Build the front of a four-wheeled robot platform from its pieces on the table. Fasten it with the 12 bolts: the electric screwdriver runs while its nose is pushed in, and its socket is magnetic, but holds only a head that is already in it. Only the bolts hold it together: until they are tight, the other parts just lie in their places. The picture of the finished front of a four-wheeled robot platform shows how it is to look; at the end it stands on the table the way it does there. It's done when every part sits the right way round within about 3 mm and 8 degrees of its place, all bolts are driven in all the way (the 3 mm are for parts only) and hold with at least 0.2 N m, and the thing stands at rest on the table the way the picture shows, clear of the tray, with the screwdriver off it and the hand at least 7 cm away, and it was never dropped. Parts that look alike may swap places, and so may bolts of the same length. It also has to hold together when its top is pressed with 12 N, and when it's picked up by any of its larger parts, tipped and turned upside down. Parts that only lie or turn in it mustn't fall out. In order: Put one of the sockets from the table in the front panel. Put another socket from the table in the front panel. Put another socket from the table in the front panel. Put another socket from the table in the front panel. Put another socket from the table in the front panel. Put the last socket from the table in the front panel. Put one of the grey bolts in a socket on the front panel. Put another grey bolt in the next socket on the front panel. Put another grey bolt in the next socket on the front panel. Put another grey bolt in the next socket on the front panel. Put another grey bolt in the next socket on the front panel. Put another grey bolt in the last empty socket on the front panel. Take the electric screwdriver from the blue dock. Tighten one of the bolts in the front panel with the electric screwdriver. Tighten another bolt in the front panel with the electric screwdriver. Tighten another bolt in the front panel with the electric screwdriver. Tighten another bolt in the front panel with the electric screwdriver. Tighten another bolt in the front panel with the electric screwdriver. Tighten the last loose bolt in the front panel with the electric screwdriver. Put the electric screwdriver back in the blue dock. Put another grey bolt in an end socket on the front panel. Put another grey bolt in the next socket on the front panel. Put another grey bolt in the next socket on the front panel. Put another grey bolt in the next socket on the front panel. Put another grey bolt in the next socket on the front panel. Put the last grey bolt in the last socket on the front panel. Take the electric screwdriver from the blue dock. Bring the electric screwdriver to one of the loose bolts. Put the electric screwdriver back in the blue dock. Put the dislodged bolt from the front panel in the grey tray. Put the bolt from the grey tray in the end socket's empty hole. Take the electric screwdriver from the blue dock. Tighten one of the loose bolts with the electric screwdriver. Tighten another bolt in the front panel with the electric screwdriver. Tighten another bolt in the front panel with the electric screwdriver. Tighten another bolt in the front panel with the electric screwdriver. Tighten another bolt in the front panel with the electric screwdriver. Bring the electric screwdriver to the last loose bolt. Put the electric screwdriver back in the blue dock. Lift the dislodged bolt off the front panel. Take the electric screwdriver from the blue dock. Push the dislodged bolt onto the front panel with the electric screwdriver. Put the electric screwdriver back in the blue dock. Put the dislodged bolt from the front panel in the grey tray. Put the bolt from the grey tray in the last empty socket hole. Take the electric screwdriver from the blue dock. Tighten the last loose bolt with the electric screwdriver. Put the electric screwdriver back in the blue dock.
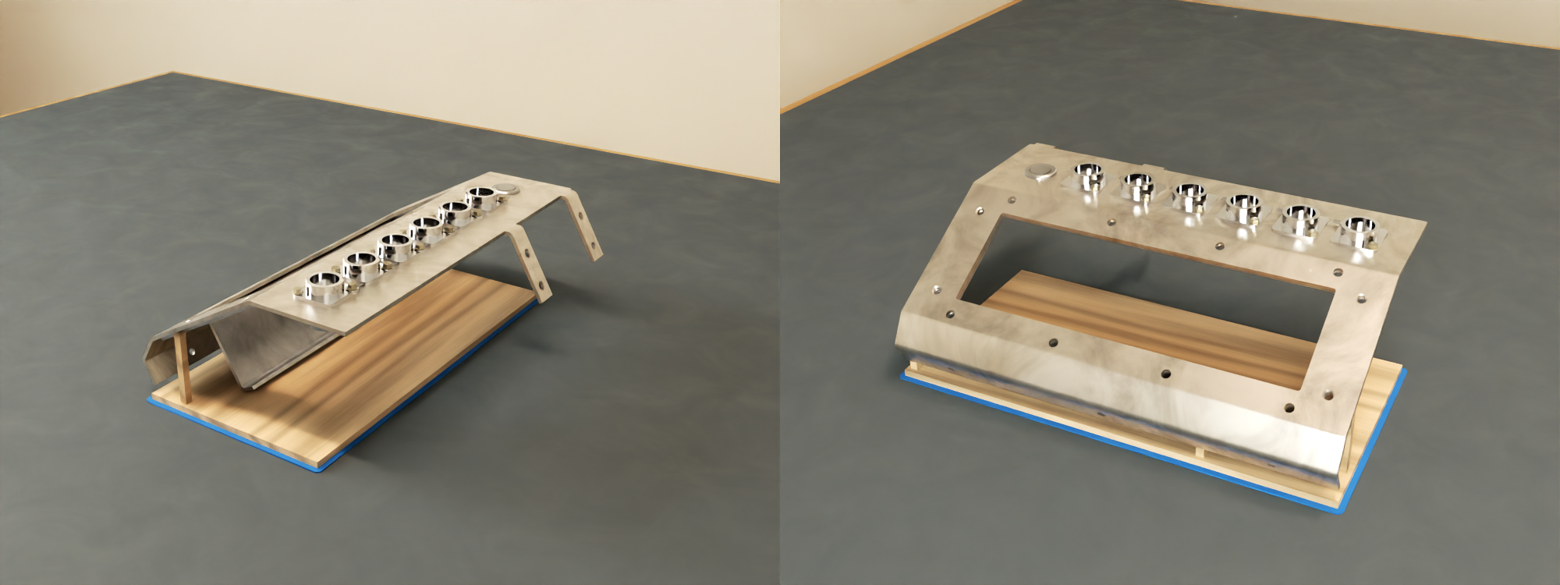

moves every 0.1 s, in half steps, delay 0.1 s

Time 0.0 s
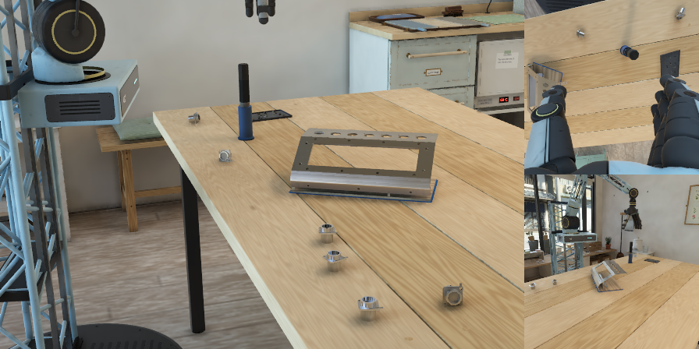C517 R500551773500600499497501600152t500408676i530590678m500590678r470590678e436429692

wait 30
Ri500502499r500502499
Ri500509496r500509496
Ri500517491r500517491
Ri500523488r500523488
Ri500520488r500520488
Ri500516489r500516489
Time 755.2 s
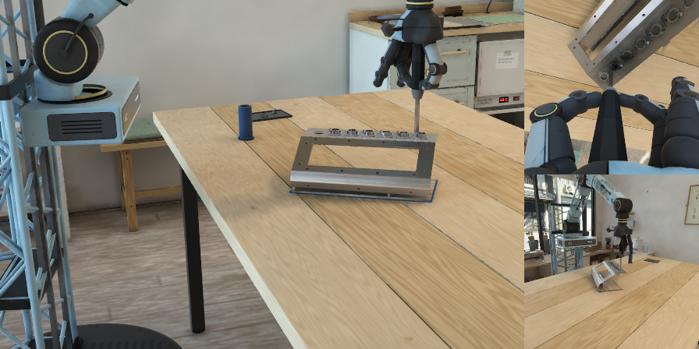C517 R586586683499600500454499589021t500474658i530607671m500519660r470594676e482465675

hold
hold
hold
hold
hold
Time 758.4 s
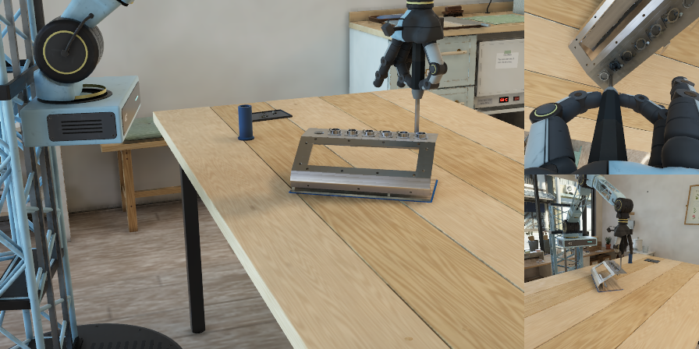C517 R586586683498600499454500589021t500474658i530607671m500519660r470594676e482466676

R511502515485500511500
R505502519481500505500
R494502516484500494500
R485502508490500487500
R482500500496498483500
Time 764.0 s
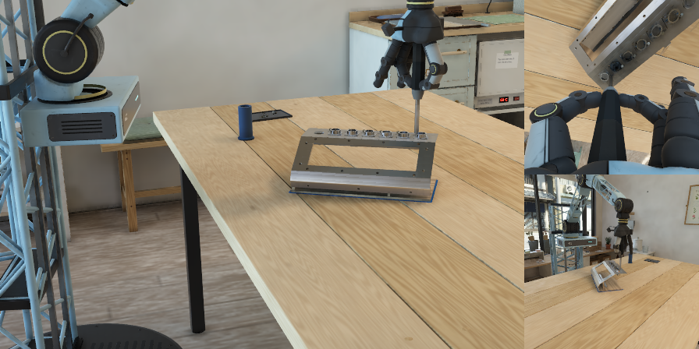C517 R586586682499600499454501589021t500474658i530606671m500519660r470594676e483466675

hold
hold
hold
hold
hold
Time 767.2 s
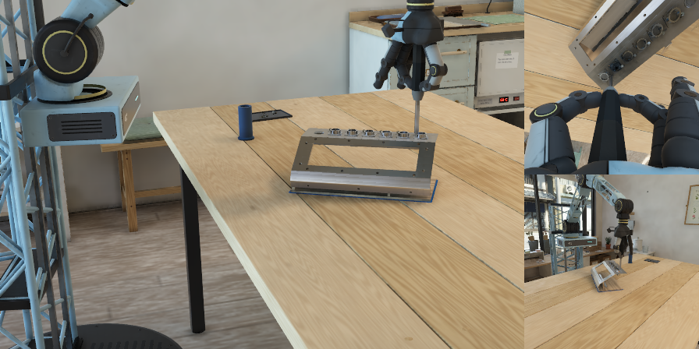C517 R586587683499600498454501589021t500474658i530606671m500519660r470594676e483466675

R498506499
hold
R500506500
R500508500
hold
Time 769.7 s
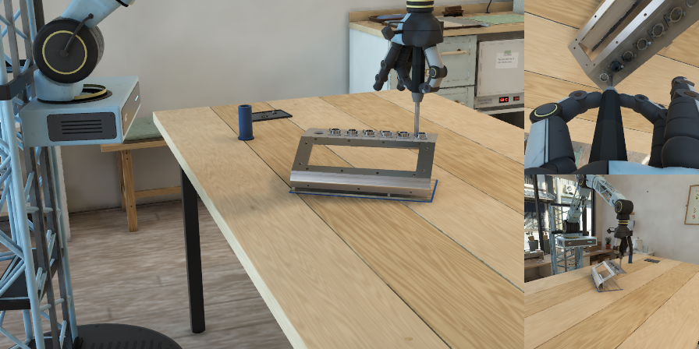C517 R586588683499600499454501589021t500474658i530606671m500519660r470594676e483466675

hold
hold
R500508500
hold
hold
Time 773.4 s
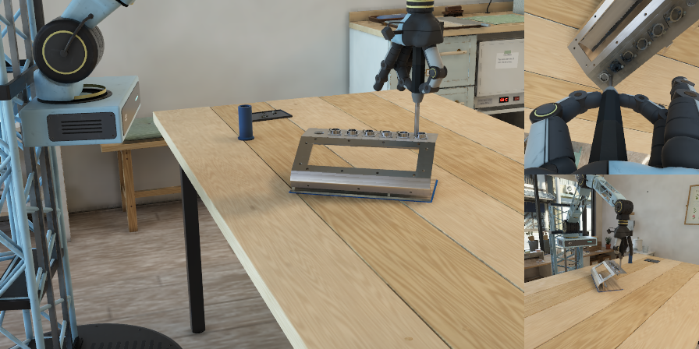C517 R586588683499600499454501589021t500474658i530606671m500519660r470594676e483467675

hold
hold
hold
hold
hold
hold
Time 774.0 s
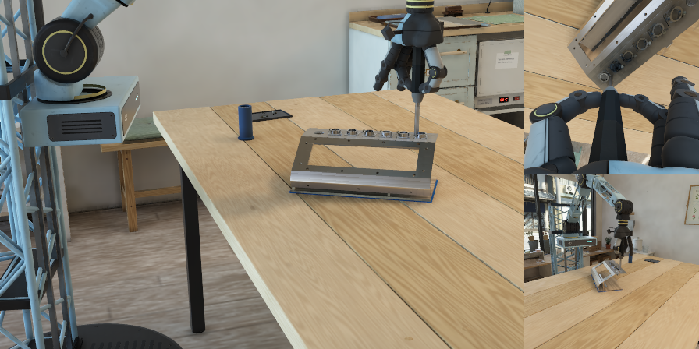C517 R586588683499600499454501589021t500474658i530606671m500519660r470594676e483467675

hold
hold
hold
hold
hold
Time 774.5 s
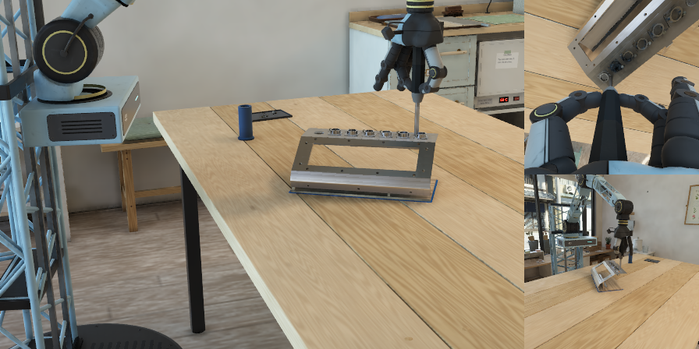C517 R586588683499600499454501589021t500474658i530606671m500519660r470594676e483467675

hold
hold
hold
hold
hold
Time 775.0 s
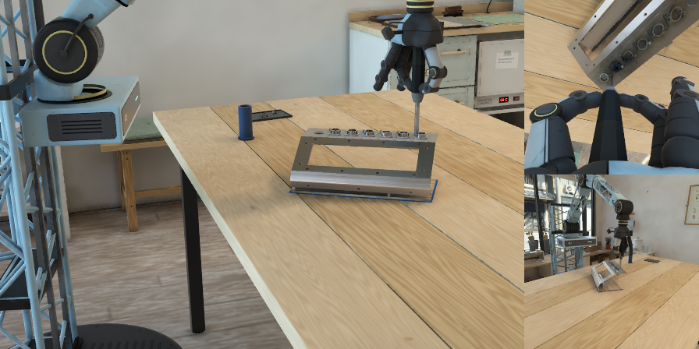C517 R586588683499600499454501589021t500474658i530606671m500519660r470594676e483467675

hold
hold
hold
hold
hold
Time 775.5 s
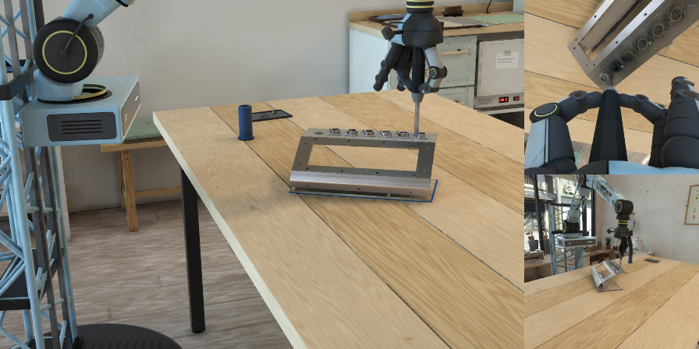C517 R586588683499600499454501589021t500474658i530606671m500519660r470594676e483467675

hold
hold
hold
R500502500
R498494499
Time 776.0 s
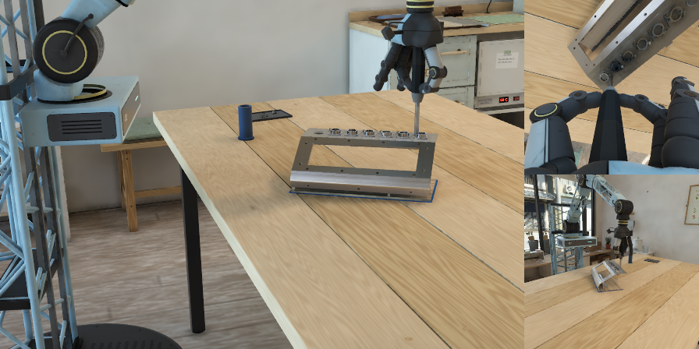C517 R586588683499600499454501589021t500474658i530606671m500519660r470594676e483467675

R498484499e494494508
R498476499
R492472504t500513493
R481482505
R474496507
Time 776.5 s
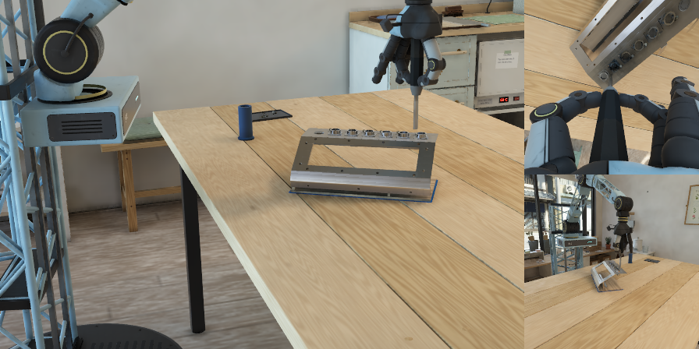C517 R584584683499600499454501589021t500474658i530606671m500519660r470594676e481464676

R472500508
R479498506
R486500504
hold
R497498500
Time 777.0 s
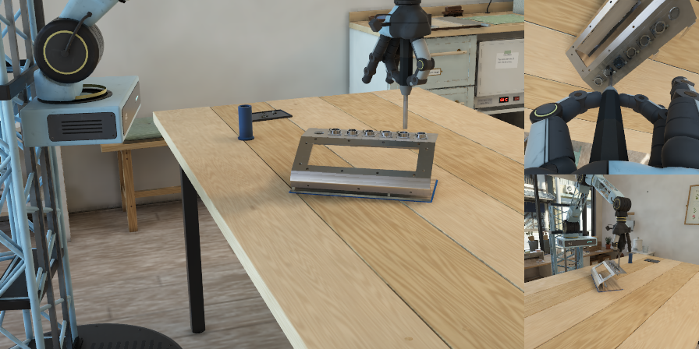C517 R579584684499600499454501589021t500474658i530606671m500519660r470594676e477461676

hold
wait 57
R497498500
R492498501
R489498501
R489498501503500500500
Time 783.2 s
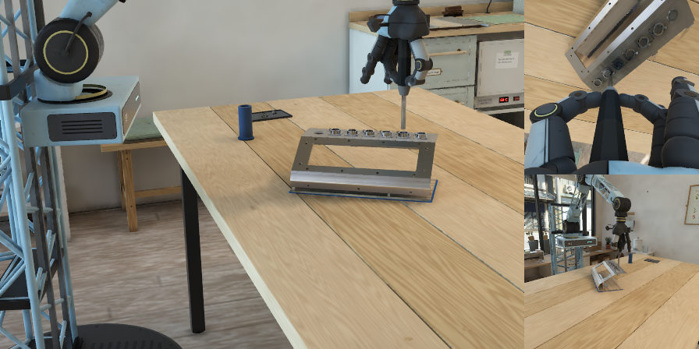C517 R578584684499600499454501589021t500474658i530606671m500519660r470594676e476460676

R490498502
R489498501
R492500504
R497502503
R500504500
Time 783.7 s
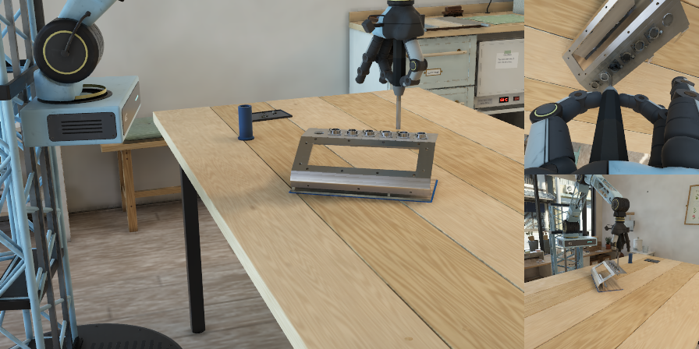C517 R575584685499600500454500589021t500474658i530606671m500519660r470594676e475459676

R500504500
R500504500
hold
R500502500
hold
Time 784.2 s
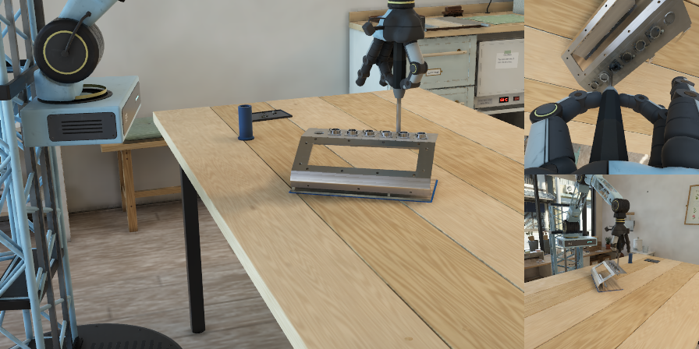C517 R575586685499600500454500589021t500474658i530606671m500519660r470594676e475459676

R500502500
hold
hold
hold
hold
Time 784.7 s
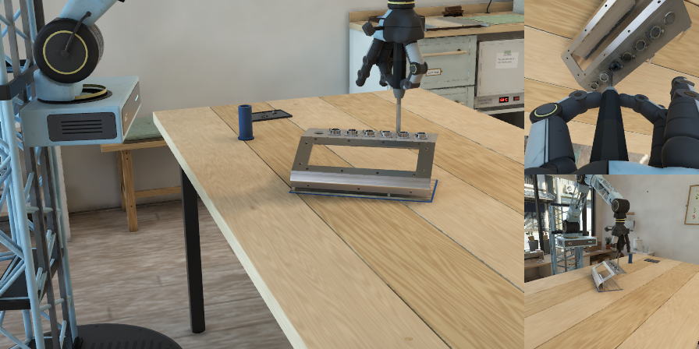C517 R576586685499600500454500589021t500474658i530606671m500519660r470594676e476460676

hold
hold
hold
hold
hold
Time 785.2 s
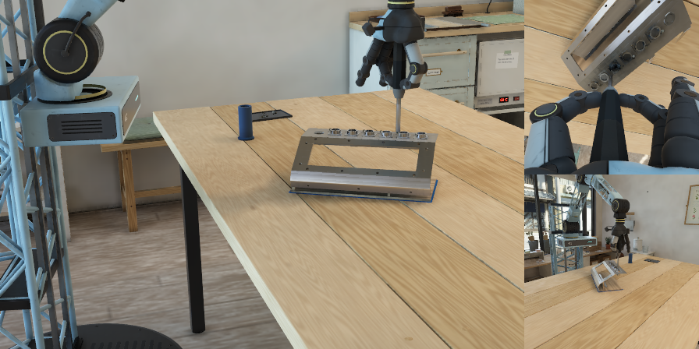C517 R575586685499600500454499589021t500474658i530606671m500519660r470594676e476460676

hold
hold
hold
hold
hold
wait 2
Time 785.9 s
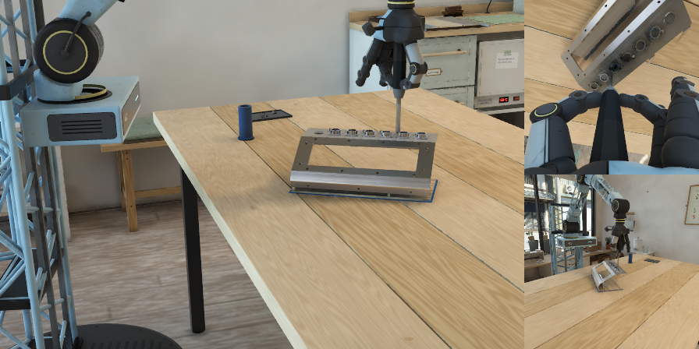C517 R575586685499600500454499589021t500474658i530606671m500519660r470594676e476460676

hold
hold
hold
hold
hold
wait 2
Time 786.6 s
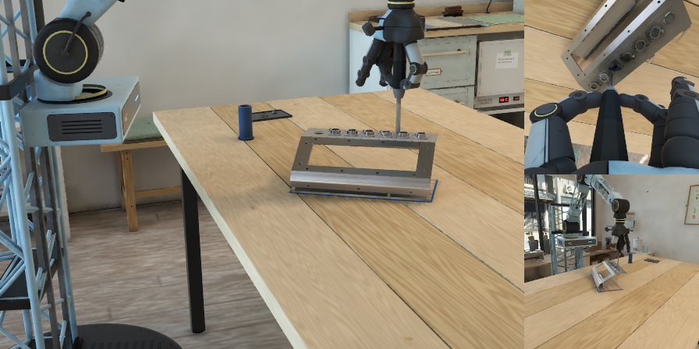C517 R575586685499600500454499589021t500474658i530606671m500519660r470594676e476460676

hold
hold
hold
hold
hold
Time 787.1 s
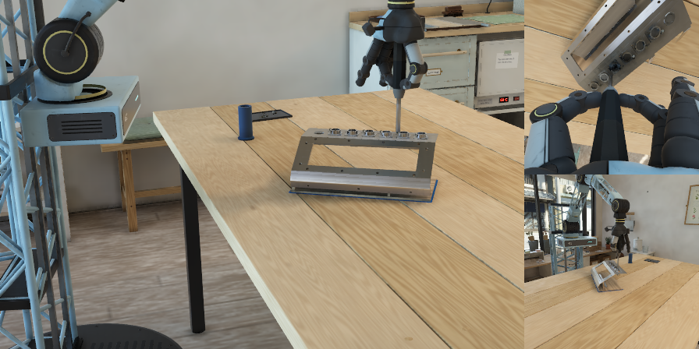C517 R575586685499600500454499589021t500474658i530606671m500519660r470594676e476460676

hold
hold
hold
hold
hold
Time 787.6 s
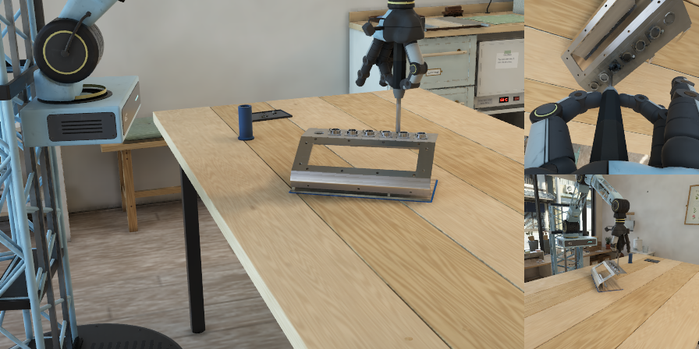C517 R575586685499600500454499589021t500474658i530606671m500519660r470594676e476460676

hold
hold
hold
R498502499501500496500
R494502495504500493500
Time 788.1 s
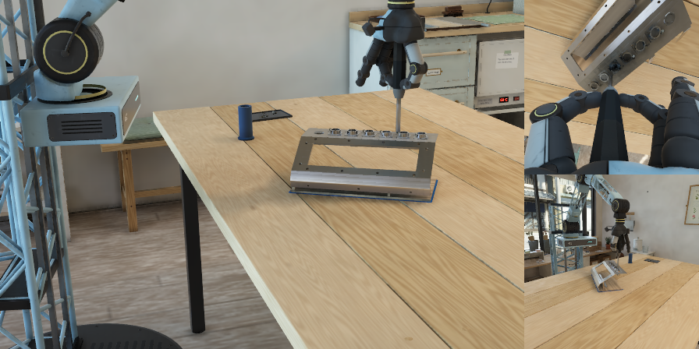C517 R575586685499600500454499589021t500474658i530606671m500519660r470594676e476460676

R489502491506500490500
R488504490509500486500
R485504490510500485500
R483504489508500484500
R485504490508500484500
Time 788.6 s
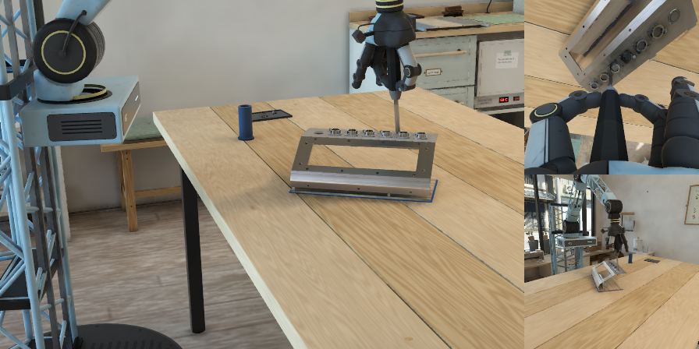C517 R573586683510599507454498589021t500474658i530606671m500519660r470594676e470455671

R485504493510500485500
R486504491509500486500m500480489
R488502493507500488500
R491502495506500490500
R491504495505500491500
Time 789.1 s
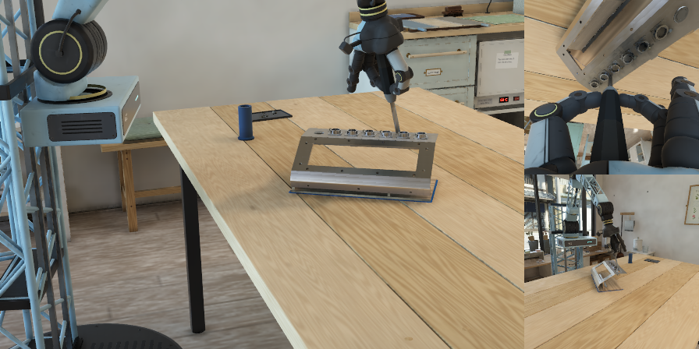C517 R569587681523596514454498589021t500474658i530606671m500519660r470594676e462450665

R492504494505500491500
R492504494505498491500
R492504494506500492500
R491504495508500491500
R491504495506500490500
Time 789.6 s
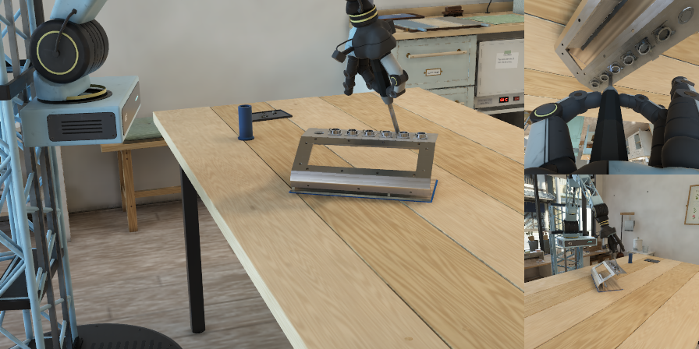C517 R567588680530593519454497589021t500474658i530606671m500519660r470594676e459448660

R494504495505500491500
R493504496505500491500
R493506496506500490500
R491506495506500490500
R494506495506498492500
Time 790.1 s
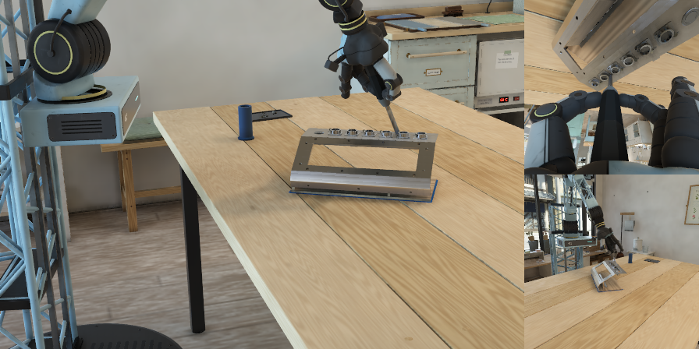C517 R565589679538589524453496588021t500474658i530606671m500519660r470594676e456447652

R495506496506498492500
R497504497504500495500
R499502502500500500500
R506498505496500505500
R511496509495500509500
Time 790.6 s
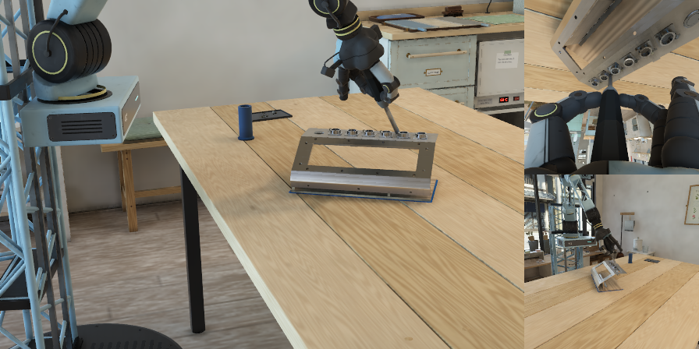C517 R564590678541587526453496588021t500474658i530606671m500519660r470594676e455447646

R512494510494500513500
R515494510491500514500e518502562
R515494510490500515500
R517492511489500517500t500512494
R519494511489500519500
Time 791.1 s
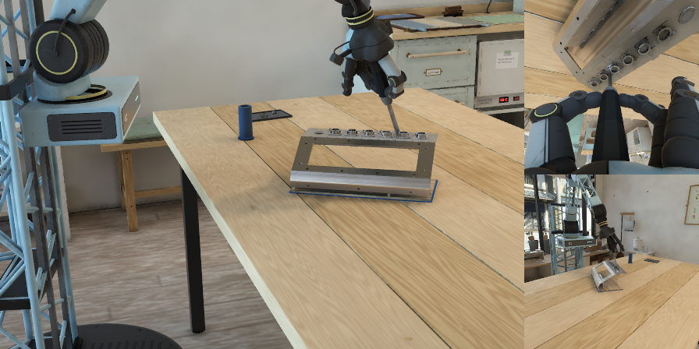C517 R567588680531593520453497588021t500474658i530606671m500519660r470594676e458447659

R521494512488500521500
R521494512486502520500
R521496512486502520500
R519496511487500518500
R518496510489500517500
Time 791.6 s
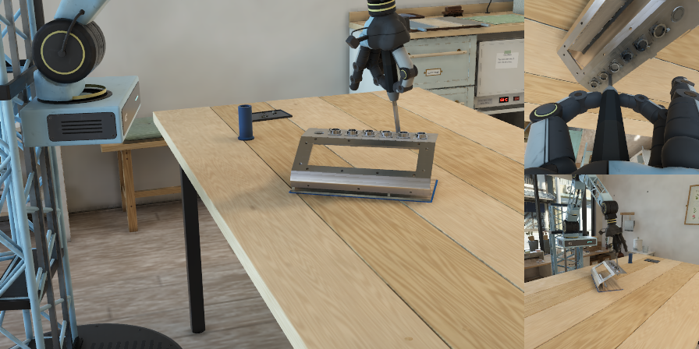C517 R572587683514599509454498589021t500474658i530606671m500519660r470594676e466452670

R517498511490500515500
R516498508490500515500
R512498507491500514500
R509500505494500508500
hold
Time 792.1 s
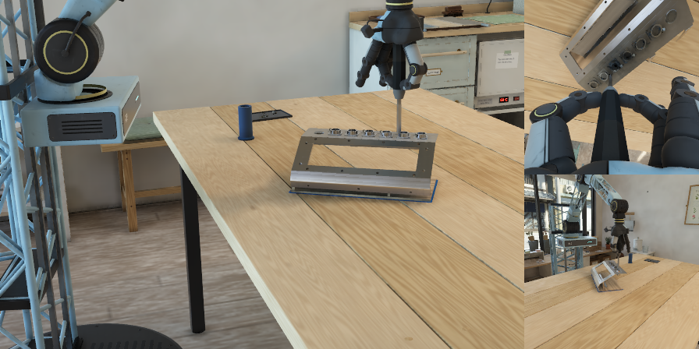C517 R576586685500600501454499589021t500474658i530606671m500519660r470594676e474459676

R501500498499500502500
R501502498
hold
hold
hold
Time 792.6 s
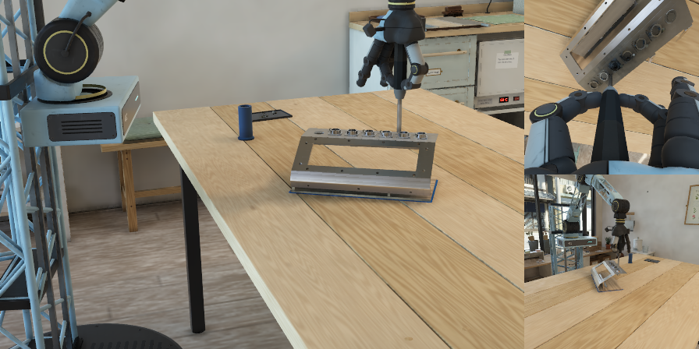C517 R576586686499600501454499589021t500474658i530606671m500519660r470594676e476460676

hold
hold
hold
hold
hold
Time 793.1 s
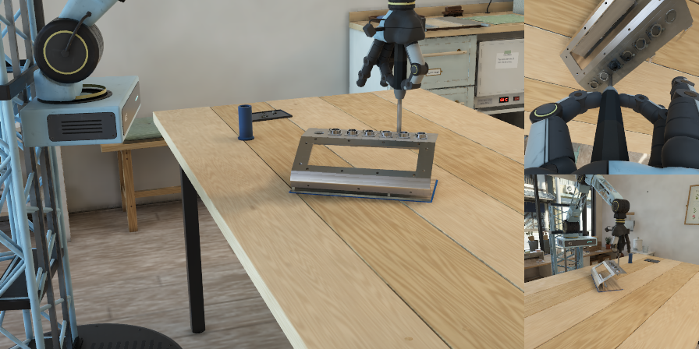C517 R576586686499600501454499589021t500474658i530606671m500519660r470594676e476460676

hold
hold
hold
hold
hold
hold
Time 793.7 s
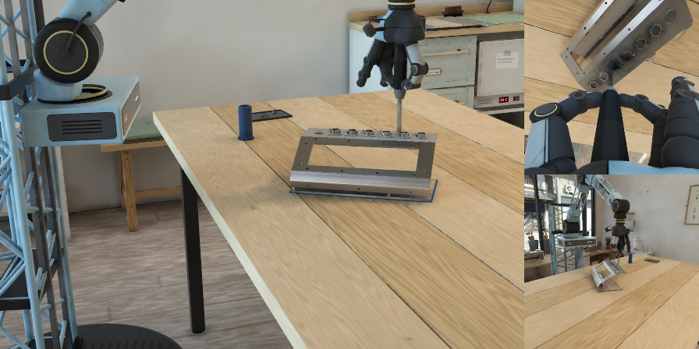C517 R576586686499600501454499589021t500474658i530606671m500519660r470594676e476460676

hold
hold
hold
hold
hold
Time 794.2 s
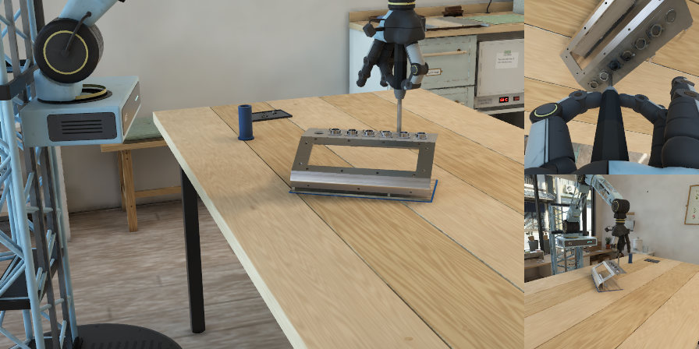C517 R576586686499600501454499589021t500474658i530606671m500519660r470594676e476460676

hold
hold
hold
hold
hold
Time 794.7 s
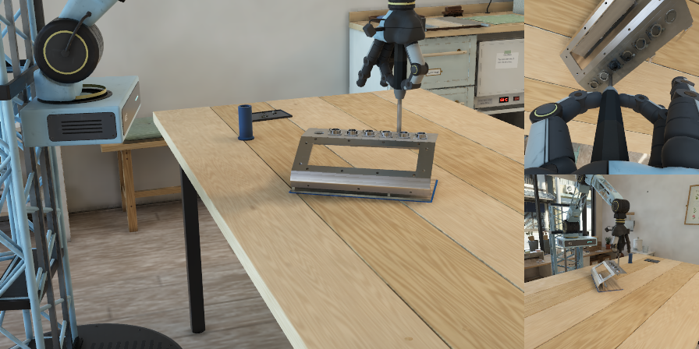C517 R576586686499600501454499589021t500474658i530606671m500519660r470594676e476460676

hold
hold
hold
hold
hold
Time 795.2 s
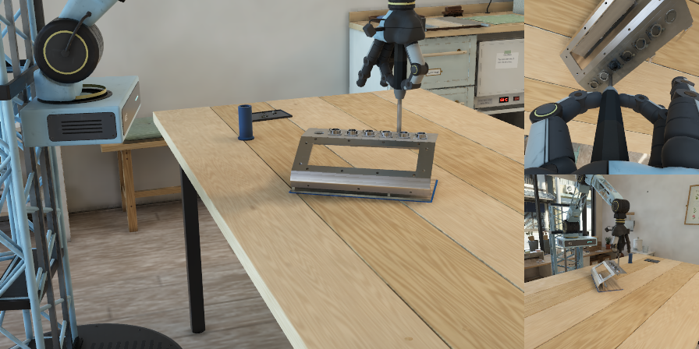C517 R576586686499600501454499589021t500474658i530606671m500519660r470594676e476460676

hold
hold
hold
R500500500
hold
